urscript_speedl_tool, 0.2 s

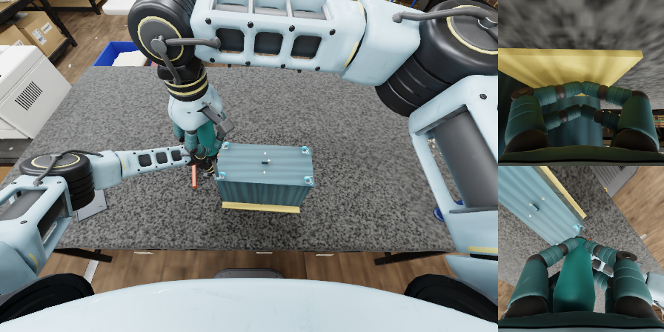R -89 325 261, 0 100 5, -71 3 -70, 5, tips 22 -11 128, 19 11 128, -19 4 126, -19 -8 127. L -19 659 339, 67 74 -5, 7 0 100, 0, tips 19 6 108, 19 -5 107, -19 -6 108, -19 6 108. Base. Head 0 58. Camera 1436, 0 85 53, 100 0 0

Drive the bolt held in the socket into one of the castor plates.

speedl(in_tool([-0.003, -0.002, 0.005, 0.00, 0.00, 0.00]), a=5) # right
rq_move(255) # right
set_thumb([0.000, 0.000, 0.000]) # right
set_index([0.000, 0.000, 0.000]) # right
set_middle([0.000, 0.000, 0.000]) # right
set_ring([0.000, 0.000, 0.000]) # right
speedl(in_tool([0.000, 0.000, 0.000, 0.00, 0.00, 0.00]), a=5) # left
rq_move(255) # left
set_thumb([0.000, 0.000, 0.000]) # left
set_index([0.000, 0.000, 0.000]) # left
set_middle([0.000, 0.000, 0.000]) # left
set_ring([0.000, 0.000, 0.000]) # left
set_base([0.000, 0.000, 0.00])
set_head([0.00, 0.00])
